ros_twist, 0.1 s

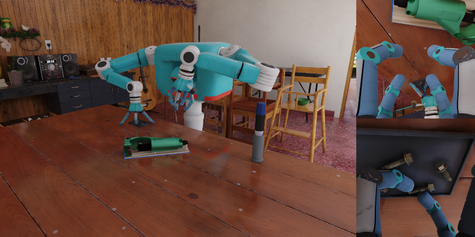R 304 -185 764, 12 11 -99, 70 70 16, 12, tips 0 -13 111, 95 0 110, 0 13 111, -92 0 112. L 409 215 959, -1 -29 -96, 96 27 -9, 45, tips 0 29 124, 30 0 123, 0 -30 123, -29 0 123. Base. Camera 1192 843 1216, -74 -60 -30, -63 78 -2

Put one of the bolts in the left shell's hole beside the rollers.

right_twist: {linear: {x: 0.000, y: 0.000, z: 0.000}, angular: {x: 0.00, y: 0.00, z: 0.00}}
right_gripper: {position: 0.006}
right_thumb: {thumb_x: 0.000, thumb_y: 0.024, thumb_z: -0.003}
right_index: {index_x: 0.000, index_y: 0.000, index_z: 0.000}
right_middle: {middle_x: 0.000, middle_y: -0.026, middle_z: -0.001}
right_ring: {ring_x: 0.000, ring_y: 0.000, ring_z: 0.000}
left_twist: {linear: {x: 0.000, y: 0.000, z: 0.000}, angular: {x: 0.00, y: 0.00, z: 0.00}}
left_gripper: {position: 0.045}
left_thumb: {thumb_x: 0.000, thumb_y: 0.000, thumb_z: 0.000}
left_index: {index_x: 0.000, index_y: 0.000, index_z: 0.000}
left_middle: {middle_x: 0.000, middle_y: 0.000, middle_z: 0.000}
left_ring: {ring_x: 0.000, ring_y: 0.000, ring_z: 0.000}
cmd_vel: {linear: {x: 0.000, y: 0.000}, angular: {z: 0.00}}
